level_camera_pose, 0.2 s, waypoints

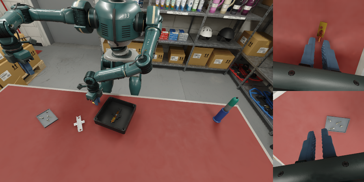R -537 421 531, 0 100 0, 94 0 -33, 13. L -228 660 534, 1 100 0, 32 0 95, 15. Base. Camera 677, 4 71 70, 100 -5 0
R366605383500600500594500467013 L443665384501600500532500595015 B500500500

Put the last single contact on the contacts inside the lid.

L443666384501600500532500595015
